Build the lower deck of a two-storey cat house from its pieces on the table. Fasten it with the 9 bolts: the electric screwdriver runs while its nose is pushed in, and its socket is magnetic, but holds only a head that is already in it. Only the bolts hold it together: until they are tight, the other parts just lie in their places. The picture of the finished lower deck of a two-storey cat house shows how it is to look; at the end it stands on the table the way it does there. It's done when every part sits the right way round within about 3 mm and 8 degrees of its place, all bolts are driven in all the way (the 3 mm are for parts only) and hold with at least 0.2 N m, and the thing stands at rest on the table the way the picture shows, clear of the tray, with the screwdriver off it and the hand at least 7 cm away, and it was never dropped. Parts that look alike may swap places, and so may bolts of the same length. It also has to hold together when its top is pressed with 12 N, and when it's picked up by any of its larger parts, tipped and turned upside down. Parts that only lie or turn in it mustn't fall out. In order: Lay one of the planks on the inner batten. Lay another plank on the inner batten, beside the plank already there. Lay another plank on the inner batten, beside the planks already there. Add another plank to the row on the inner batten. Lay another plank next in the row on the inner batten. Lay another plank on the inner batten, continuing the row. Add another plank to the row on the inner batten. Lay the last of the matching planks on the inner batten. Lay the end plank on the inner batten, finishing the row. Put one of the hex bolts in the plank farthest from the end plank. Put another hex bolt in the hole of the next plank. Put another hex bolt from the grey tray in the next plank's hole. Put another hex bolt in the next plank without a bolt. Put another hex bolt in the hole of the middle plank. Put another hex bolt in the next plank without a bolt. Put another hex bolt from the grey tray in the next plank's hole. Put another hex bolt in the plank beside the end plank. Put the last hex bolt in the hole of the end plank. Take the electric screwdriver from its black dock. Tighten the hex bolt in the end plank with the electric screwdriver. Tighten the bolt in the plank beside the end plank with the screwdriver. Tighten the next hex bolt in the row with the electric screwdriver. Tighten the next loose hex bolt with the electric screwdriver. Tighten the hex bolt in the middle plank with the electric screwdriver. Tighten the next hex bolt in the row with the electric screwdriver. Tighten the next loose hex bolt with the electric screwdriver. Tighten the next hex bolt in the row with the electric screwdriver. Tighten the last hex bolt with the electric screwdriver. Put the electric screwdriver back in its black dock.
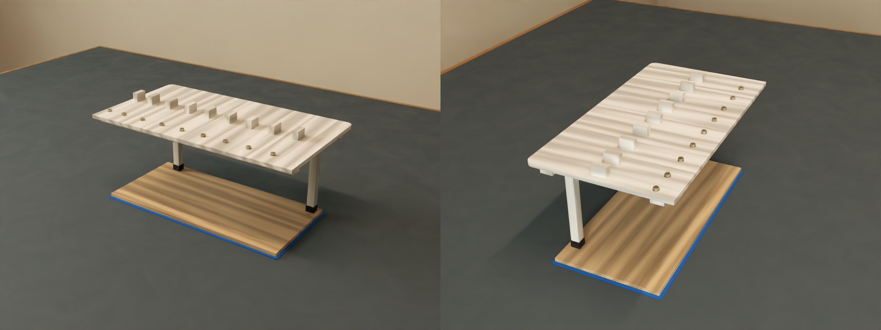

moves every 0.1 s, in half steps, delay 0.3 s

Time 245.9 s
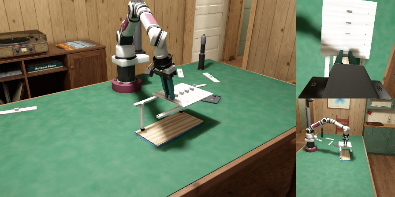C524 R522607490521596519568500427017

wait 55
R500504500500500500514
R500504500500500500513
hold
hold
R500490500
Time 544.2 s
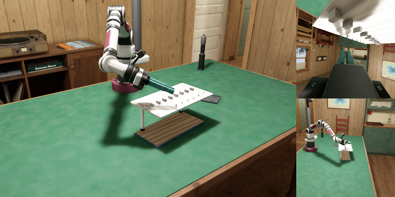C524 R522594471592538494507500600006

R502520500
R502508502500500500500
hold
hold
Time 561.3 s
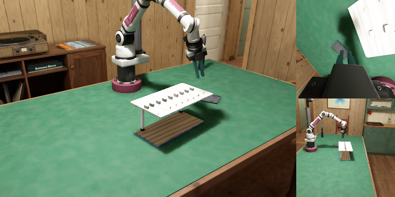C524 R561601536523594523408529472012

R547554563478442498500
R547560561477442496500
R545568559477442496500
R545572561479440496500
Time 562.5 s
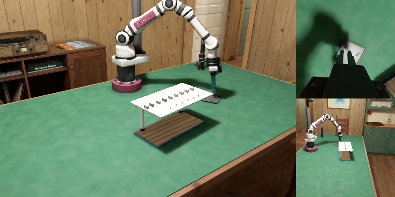C524 R585636569513599498488500401012

hold
hold
hold
hold
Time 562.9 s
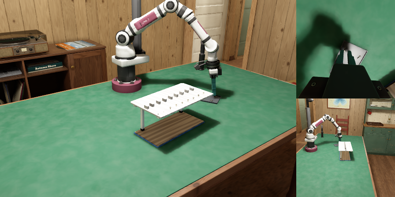C524 R586637568514599498488500401012

hold
hold
hold
hold
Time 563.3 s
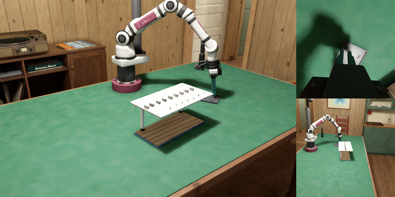C524 R586637568514599498488500401012

hold
hold
hold
hold
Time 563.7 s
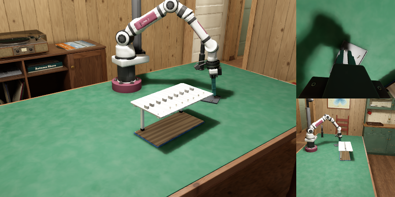C524 R586637568514599498487500401012

hold
hold
hold
hold
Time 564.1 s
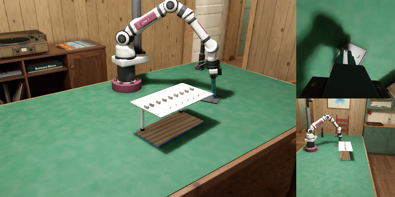C524 R586637568514599498487500401012

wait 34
R500502500500500500503
R500504504
R503506506500500500496
R502506504
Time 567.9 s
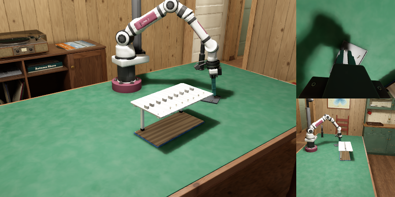C524 R586637568514599498487500401012

R502506502
R500506500
R500506498
hold
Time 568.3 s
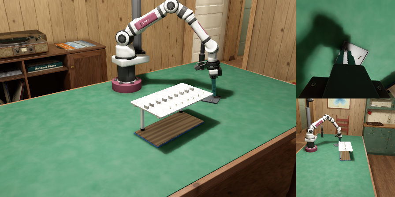C524 R586638569514599498487500401011

R500500496
R500500496
R500500496
hold
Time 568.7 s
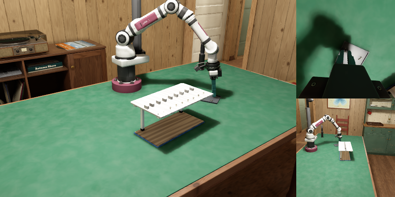C524 R586640569514599498488500401011

R500502500
R500504500
R500504500
R500504500
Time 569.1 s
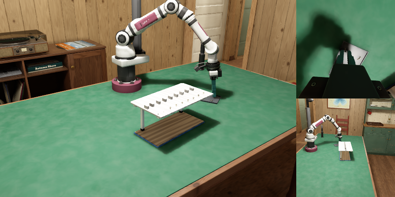C524 R586639568514599499488500401011

R500504500
hold
hold
hold
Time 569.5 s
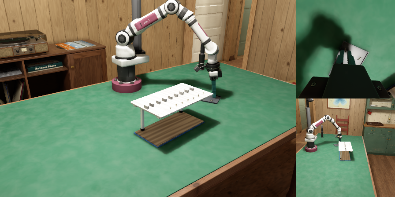C524 R586640568514599498487500401011

hold
hold
hold
R500500500500500500489
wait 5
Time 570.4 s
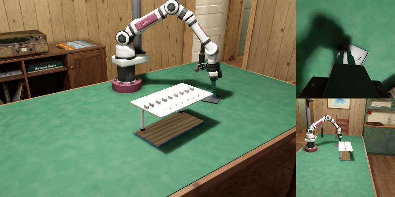C524 R586641568514599498487500401006

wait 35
R500496500
R498478500500502500500
R496454498502508500500
R491432491508528503500
R486420485517548504500
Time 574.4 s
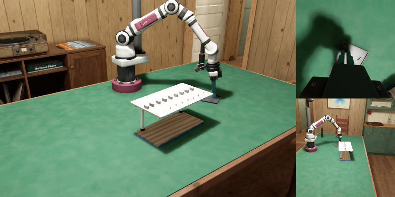C524 R586640568514599498487500401006

R482414482521558506500
R482412480523562506500
R482412480525564505500
R482414480527564503500
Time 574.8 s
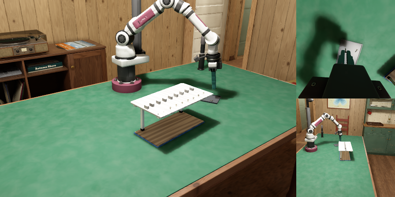C524 R584625566513599503464507407006

R481422476527564503500
R478428468527562503500
R473438461528562501500
R469446453528562499500
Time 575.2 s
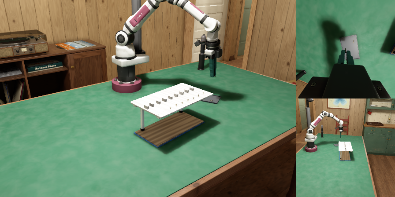C524 R580607562515598514428520434006

R464454448528562497500
R459460442530560497500
R456468434530560495500
R456472428530558495500
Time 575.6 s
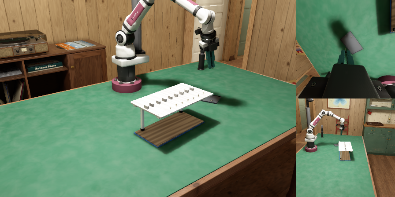C524 R573593552526593526406531483006

R453476425531558492500
R451480419531558490500
R446484415531558489500
R444488412531556487500
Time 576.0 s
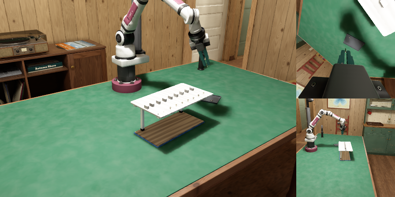C524 R565588540540586531409533524006

R443492408530554485500
R443496406528552483500
R443498406528550481500
R443498406528548479500
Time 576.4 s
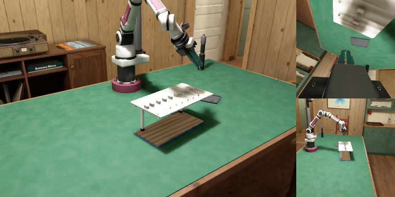C524 R554584522561574530431530566006

R443498404528548479500
R443500402526546477500
R441504402523542475500
R439508402521540475500
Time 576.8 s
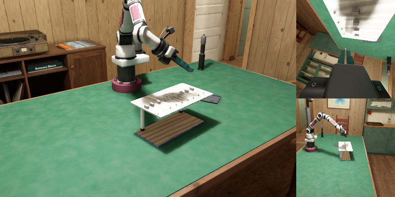C524 R542583503579558519462521590006

R437514404519536476500
R439522406516532478500
R444540414510524483500
R451556423505516489500
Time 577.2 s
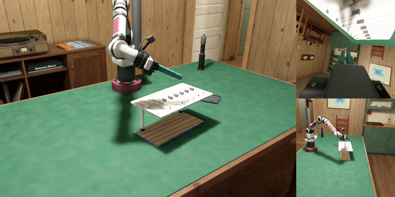C524 R529584482591541504493507599006

R461566440
R471564457
R485554477
R497542492
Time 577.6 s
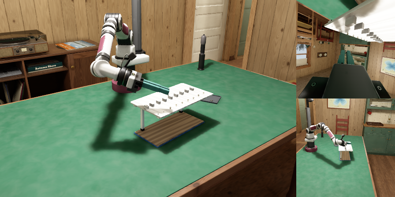C524 R517592465595531494507500600006

R502524500
hold
hold
hold
